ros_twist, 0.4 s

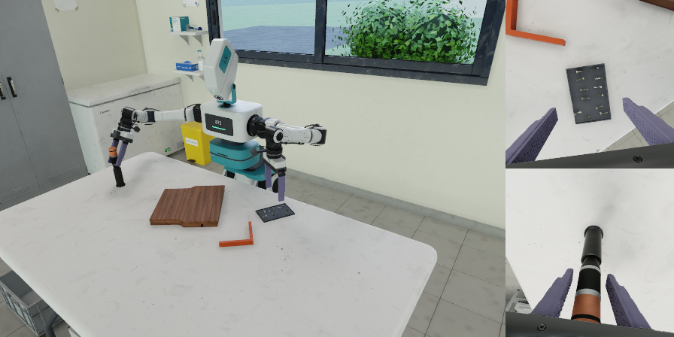R 614 -297 135, 52 1 -85, -2 100 0, 58. L 355 520 110, 0 0 -100, -48 -88 0, 116. Base. Camera 1435 1323 875, -68 -58 -44, -63 77 -4

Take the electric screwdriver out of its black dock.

right_twist: {linear: {x: 0.009, y: 0.001, z: -0.002}, angular: {x: 0.00, y: 0.00, z: 0.00}}
right_gripper: {position: 0.018}
left_twist: {linear: {x: 0.000, y: 0.000, z: 0.000}, angular: {x: 0.00, y: 0.00, z: 0.00}}
left_gripper: {position: 0.116}
cmd_vel: {linear: {x: 0.000, y: 0.000}, angular: {z: 0.000}}
